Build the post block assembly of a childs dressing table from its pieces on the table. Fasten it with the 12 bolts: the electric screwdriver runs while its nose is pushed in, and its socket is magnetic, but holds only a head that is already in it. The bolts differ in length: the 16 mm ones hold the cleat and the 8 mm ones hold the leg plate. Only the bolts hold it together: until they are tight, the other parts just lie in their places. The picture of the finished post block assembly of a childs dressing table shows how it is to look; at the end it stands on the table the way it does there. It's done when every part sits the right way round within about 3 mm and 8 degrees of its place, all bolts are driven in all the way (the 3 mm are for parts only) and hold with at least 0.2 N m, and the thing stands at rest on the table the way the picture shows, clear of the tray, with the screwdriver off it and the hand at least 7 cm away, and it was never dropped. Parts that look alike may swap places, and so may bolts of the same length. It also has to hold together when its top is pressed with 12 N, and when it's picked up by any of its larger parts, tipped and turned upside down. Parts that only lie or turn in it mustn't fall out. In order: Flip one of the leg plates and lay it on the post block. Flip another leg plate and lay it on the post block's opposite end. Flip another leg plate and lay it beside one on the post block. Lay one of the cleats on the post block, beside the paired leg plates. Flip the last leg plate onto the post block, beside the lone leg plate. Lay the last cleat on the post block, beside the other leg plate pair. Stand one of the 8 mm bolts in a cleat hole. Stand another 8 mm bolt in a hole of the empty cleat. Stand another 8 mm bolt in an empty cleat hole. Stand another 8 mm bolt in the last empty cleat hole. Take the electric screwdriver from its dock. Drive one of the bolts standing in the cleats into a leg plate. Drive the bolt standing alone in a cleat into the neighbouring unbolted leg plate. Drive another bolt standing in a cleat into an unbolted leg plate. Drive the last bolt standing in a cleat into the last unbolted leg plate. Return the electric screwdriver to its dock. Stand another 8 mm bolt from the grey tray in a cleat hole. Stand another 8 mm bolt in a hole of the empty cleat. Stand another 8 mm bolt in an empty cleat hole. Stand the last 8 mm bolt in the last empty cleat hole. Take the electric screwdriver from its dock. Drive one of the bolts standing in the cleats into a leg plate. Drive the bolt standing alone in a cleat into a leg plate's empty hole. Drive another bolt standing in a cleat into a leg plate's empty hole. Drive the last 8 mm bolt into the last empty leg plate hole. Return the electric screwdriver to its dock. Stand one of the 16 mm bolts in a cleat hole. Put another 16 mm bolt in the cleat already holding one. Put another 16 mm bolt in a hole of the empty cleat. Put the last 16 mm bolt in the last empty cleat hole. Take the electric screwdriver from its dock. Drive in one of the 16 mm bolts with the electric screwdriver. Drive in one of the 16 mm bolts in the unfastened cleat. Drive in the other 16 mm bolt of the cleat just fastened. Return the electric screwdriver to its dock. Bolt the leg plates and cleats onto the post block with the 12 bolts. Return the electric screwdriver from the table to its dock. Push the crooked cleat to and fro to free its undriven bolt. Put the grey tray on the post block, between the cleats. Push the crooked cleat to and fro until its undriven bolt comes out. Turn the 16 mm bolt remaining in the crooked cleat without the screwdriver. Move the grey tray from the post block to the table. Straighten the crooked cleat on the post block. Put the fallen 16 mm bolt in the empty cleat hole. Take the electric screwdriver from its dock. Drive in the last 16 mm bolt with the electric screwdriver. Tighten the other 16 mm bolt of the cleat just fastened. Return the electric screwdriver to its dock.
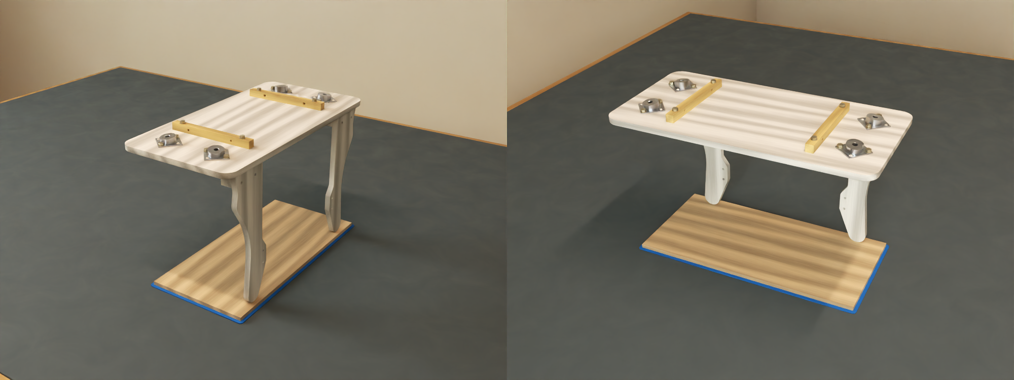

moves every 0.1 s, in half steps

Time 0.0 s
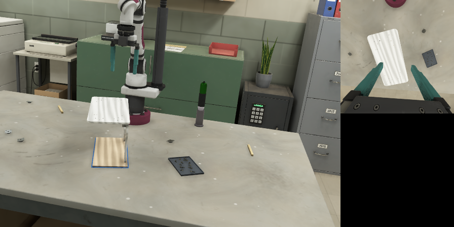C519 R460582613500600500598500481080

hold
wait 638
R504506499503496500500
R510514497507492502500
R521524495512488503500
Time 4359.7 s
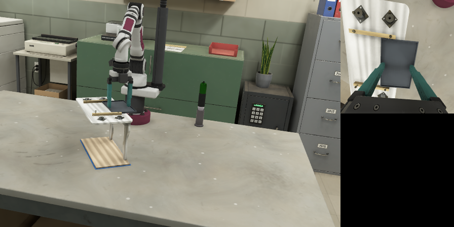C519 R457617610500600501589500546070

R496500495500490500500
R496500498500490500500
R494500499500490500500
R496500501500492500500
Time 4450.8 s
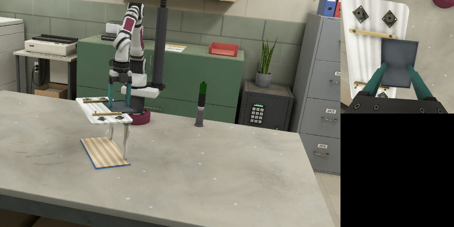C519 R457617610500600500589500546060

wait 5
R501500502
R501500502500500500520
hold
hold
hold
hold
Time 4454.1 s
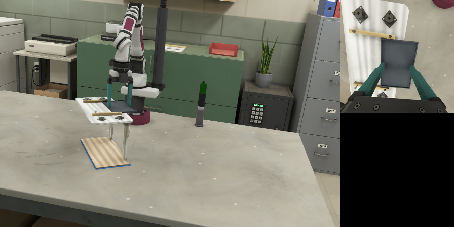C519 R457617610500600500589500546070

hold
hold
hold
hold
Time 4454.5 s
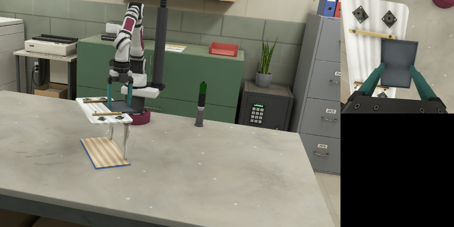C519 R457617610500600500589500546070

hold
hold
hold
hold
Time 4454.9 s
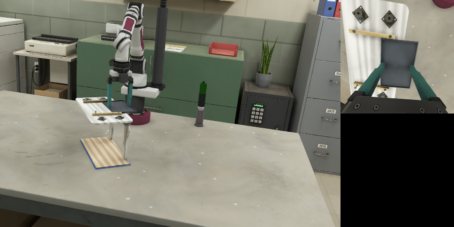C519 R457617610500600500589500546070

hold
hold
hold
hold
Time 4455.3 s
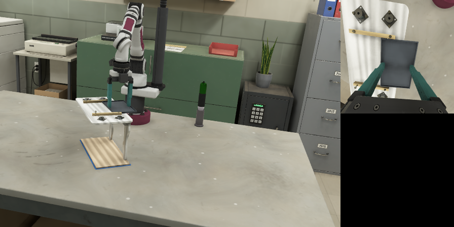C519 R457617610500600500589500546070

hold
hold
hold
hold
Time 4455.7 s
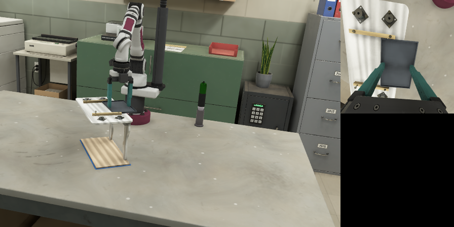C519 R457617610500600500589500546070

hold
hold
hold
hold
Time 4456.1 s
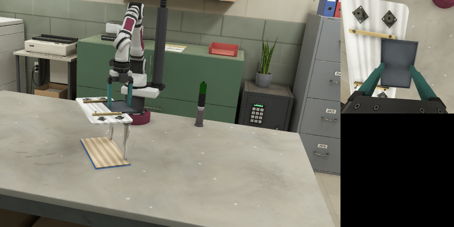C519 R457617610500600500589500546070

hold
hold
hold
hold
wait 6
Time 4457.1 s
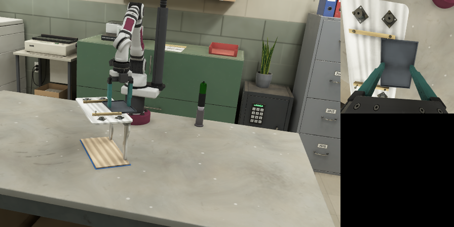C519 R457617610500600500589500546070

hold
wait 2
R499500498500496500500
R495500496500492500500
R493500498500490500500
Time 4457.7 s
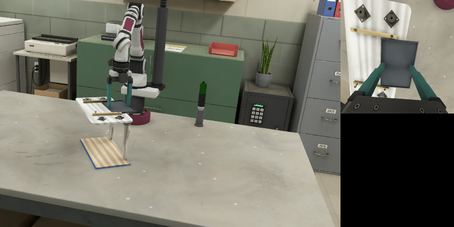C519 R457617610500600500587500549070

R493500498500490500500
R494500499500492500500
R494500499500492500500
hold
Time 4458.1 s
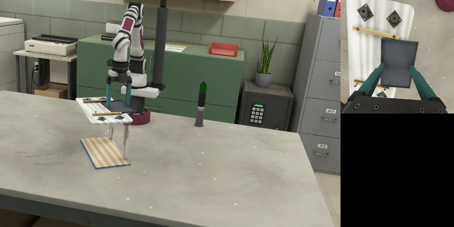C519 R456617610500600500586500551070

hold
hold
hold
hold
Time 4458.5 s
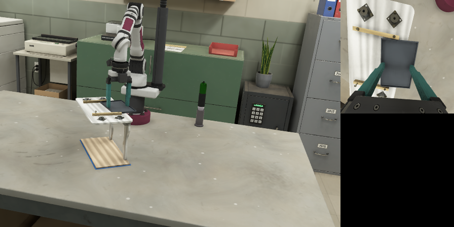C519 R456617610500600500586500551070

hold
hold
hold
hold
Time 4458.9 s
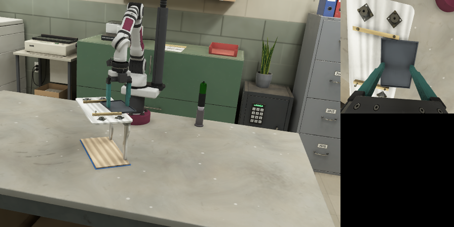C519 R456617610500600500586500551070

hold
hold
hold
R496500498500494500490
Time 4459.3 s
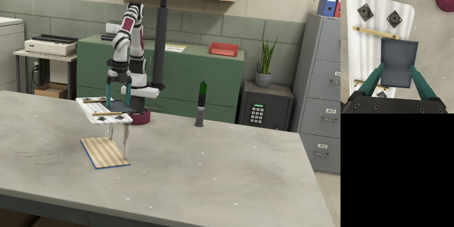C519 R456617610500600500586500551070

hold
hold
hold
R500498500
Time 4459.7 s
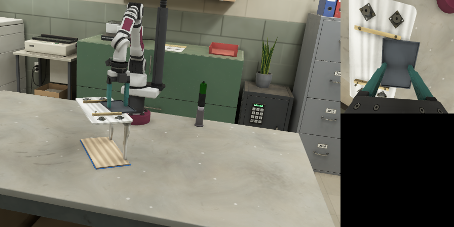C519 R456617609500600500585500553060

R500490500
R500482500
R502478499
R502480499500488500500
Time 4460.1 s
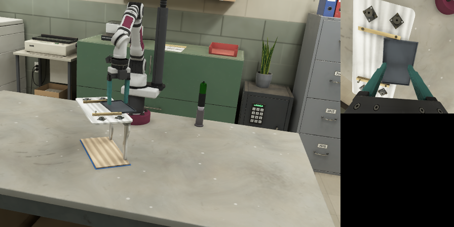C519 R456613609500600500584500554060

R500488500501450502500
R498496501501410502460
R500500500500392500460
R500502500500388500460
